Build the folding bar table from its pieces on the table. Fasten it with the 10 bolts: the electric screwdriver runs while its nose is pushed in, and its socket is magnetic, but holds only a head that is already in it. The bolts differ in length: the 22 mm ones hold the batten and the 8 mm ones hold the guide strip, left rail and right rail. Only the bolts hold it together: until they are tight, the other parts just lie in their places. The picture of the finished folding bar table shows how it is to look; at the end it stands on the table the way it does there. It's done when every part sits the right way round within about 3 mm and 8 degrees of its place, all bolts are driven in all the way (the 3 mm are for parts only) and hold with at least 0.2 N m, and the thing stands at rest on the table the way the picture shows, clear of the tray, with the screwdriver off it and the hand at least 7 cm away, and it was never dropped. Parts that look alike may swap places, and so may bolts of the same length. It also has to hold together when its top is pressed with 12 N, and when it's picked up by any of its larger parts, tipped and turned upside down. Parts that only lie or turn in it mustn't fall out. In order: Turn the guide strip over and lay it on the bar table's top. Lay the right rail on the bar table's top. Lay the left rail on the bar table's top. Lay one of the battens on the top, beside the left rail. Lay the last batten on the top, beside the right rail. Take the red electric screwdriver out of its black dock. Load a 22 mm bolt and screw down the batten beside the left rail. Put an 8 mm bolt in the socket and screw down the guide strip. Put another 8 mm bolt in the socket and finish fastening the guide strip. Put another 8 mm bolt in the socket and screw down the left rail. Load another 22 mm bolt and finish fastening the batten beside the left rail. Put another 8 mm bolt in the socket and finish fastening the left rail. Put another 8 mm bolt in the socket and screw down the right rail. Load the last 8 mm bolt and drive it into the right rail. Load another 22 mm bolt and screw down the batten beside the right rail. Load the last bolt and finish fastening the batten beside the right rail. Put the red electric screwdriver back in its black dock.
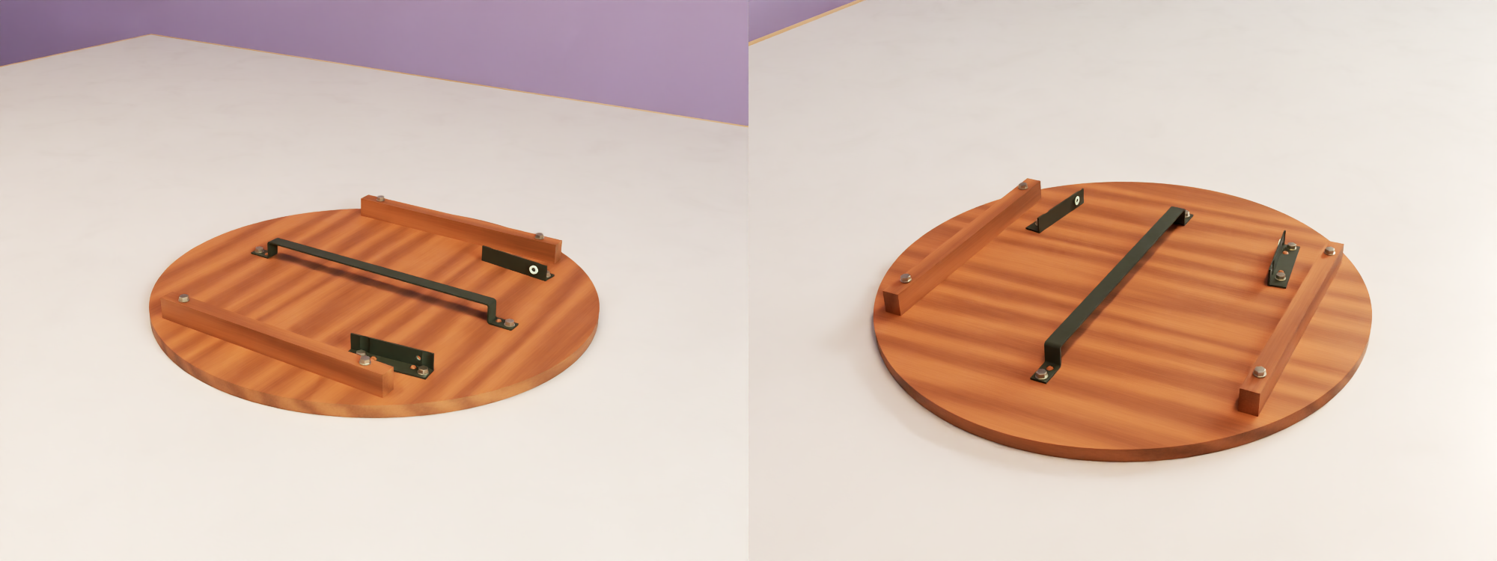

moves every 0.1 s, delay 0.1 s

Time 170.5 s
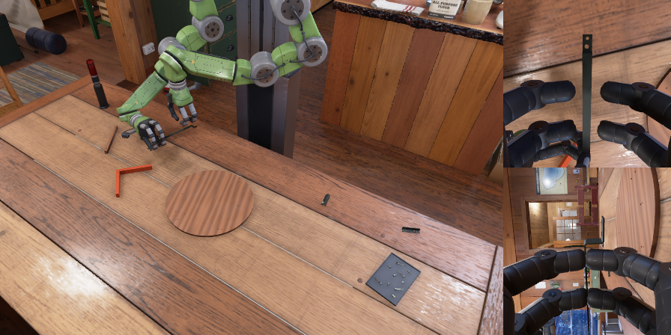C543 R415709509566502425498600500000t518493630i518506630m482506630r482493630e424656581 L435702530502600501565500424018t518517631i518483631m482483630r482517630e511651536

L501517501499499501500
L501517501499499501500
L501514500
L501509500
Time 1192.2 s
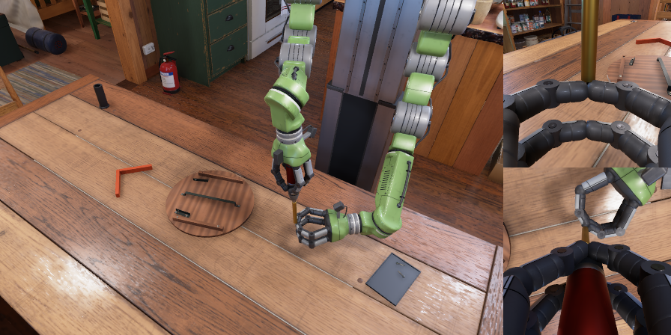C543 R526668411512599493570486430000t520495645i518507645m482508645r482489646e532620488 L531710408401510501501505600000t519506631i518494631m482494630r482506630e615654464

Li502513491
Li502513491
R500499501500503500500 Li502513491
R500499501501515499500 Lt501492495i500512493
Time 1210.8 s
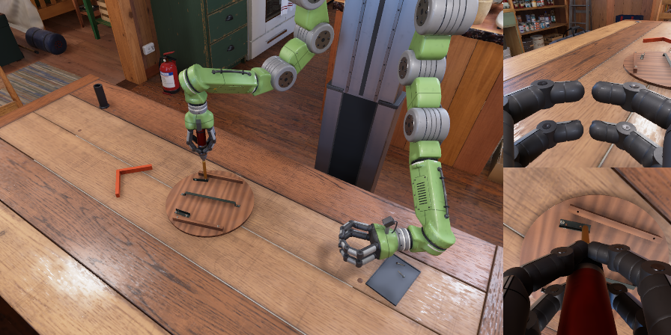C543 R456699487501600496600500510000t520495645i518507645m482508645r482489646e523650526 L558704390401510501501505600005t519511630i518490631m482490630r482510631e621650451

R501503501
hold
hold
hold
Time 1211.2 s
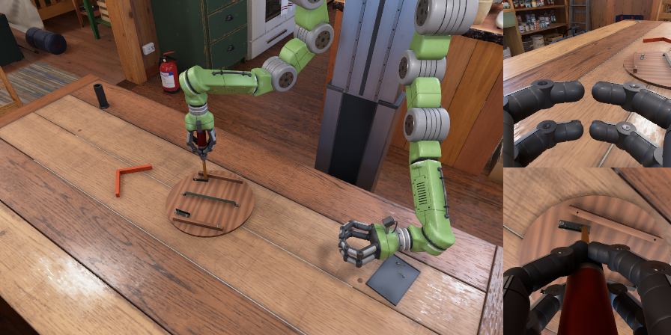C543 R456700487501600496600500510000t520495645i518507645m482508645r482489646e523650526 L558704390401510501501505600005t519511630i518490631m482490630r482510631e621650451

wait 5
R500499500
hold
R501500500
R501500500
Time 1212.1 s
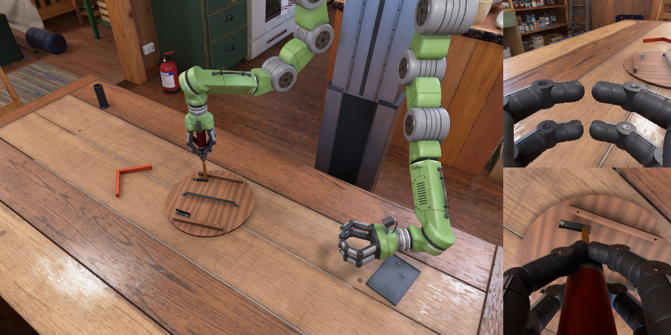C543 R456700487501600496600500510000t520495645i518507645m482508645r482489646e523650526 L558704390401510501501505600005t519511630i518490631m482490630r482510631e621650451

R501500501
R501501501
R501502501
R500503501
R500503501
R501504501
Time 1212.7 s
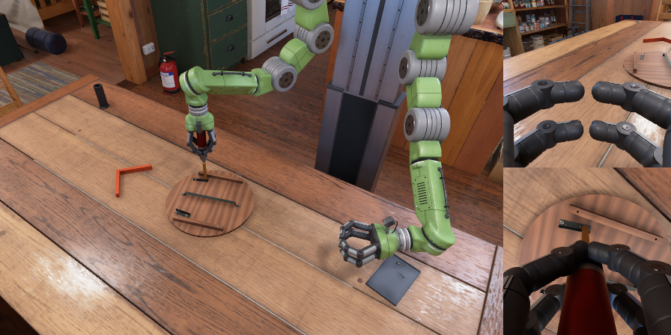C543 R456701487500600496600500510000t520495645i518507645m482508645r482489646e523651526 L558704390401510501501505600005t519511630i518490631m482490630r482510631e621650451

hold
hold
hold
hold
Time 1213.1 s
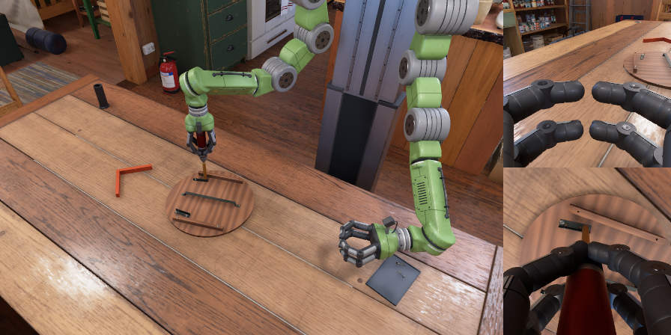C543 R456701486500600496600500510000t520495645i518506645m482508645r482489646e523651526 L558704390401510501501505600005t519511630i518490631m482490630r482510631e621650451

hold
R501503502
hold
hold
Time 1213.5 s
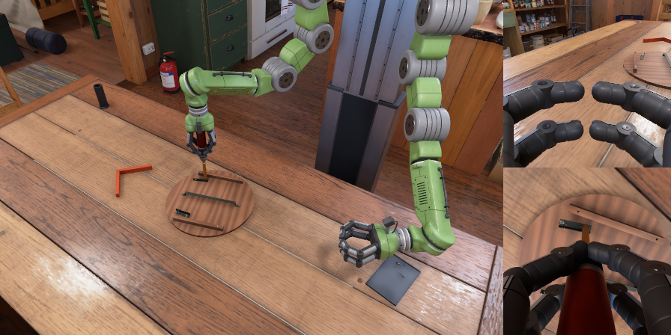C543 R456701486500600496600500510000t520495645i518506645m482508645r482489646e523651526 L558704390401510501501505600005t519511630i518490631m482490630r482510631e621650451

hold
hold
R501503502
hold
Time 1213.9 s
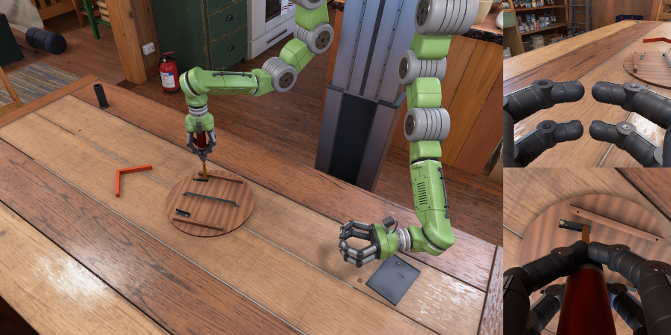C543 R456701486500600496600500510000t520495645i518506645m482508645r482489646e523651526 L558704390401510501501505600005t519511630i518490631m482490630r482510631e621650451

hold
R501503501
hold
R501504502
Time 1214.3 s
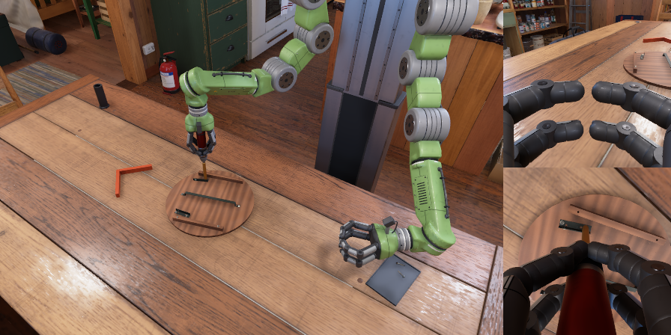C543 R456701486500600496600500510000t520495645i518506645m482508645r482489646e523651526 L558704390401510501501505600005t519511630i518490631m482490630r482510631e621650451

hold
hold
hold
R501503501500500501500
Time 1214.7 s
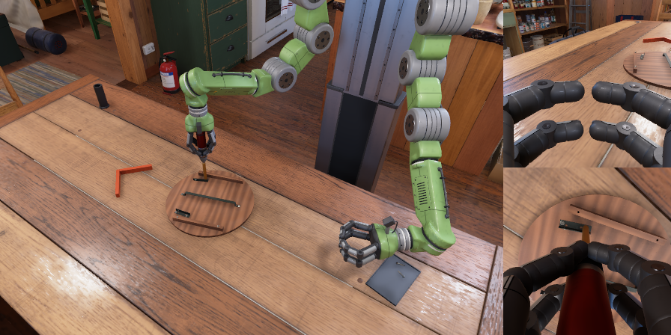C543 R456701487500600496600500510000t520495645i518506645m482508645r482489646e523651526 L558704390401510501501505600005t519511630i518490631m482490630r482510631e621650451

hold
hold
R501503502
hold
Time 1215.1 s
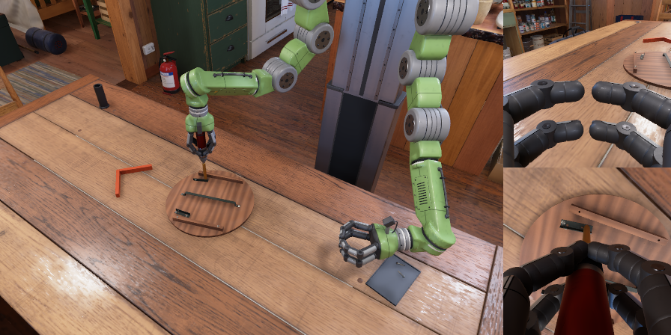C543 R456701486499600495599501510000t520495645i518506645m482508645r482489646e524651526 L558704390401510501501505600005t519511630i518490631m482490630r482510631e621650451

hold
R501504501
hold
hold
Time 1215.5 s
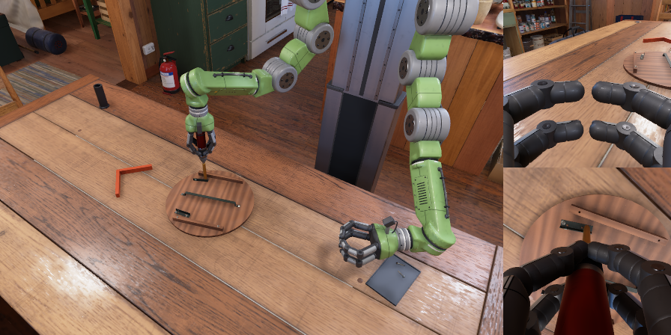C543 R456702486499600495600501510000t520495645i518506645m482508645r482489646e524651526 L558704390401510501501505600005t519511630i518490631m482490630r482510631e621650451

hold
hold
hold
R502504502
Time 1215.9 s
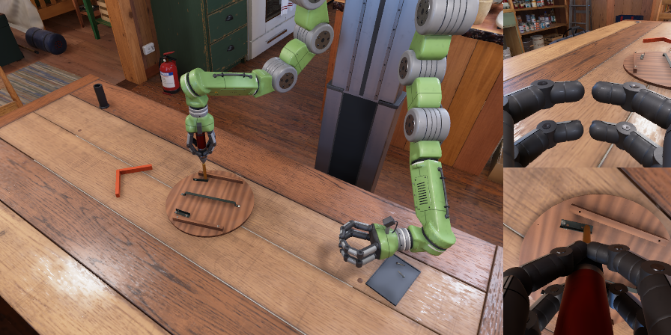C543 R456702486499600496599501510000t520495645i518506645m482508645r482489646e524651526 L558704390401510501501505600005t519511630i518490631m482490630r482510631e621650451

hold
hold
hold
hold
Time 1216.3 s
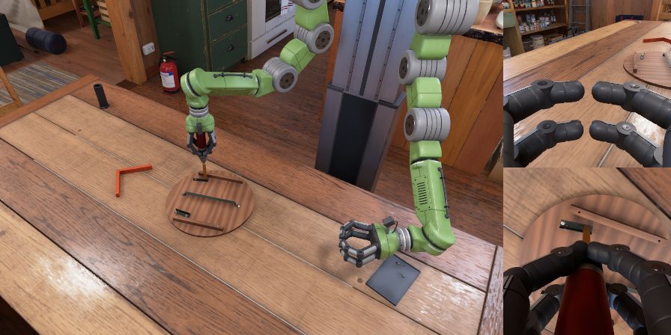C543 R456702486499600495599501510000t520495645i518506645m482508645r482489646e524651526 L558704390401510501501505600005t519511630i518490631m482490630r482510631e621650451

hold
hold
hold
hold
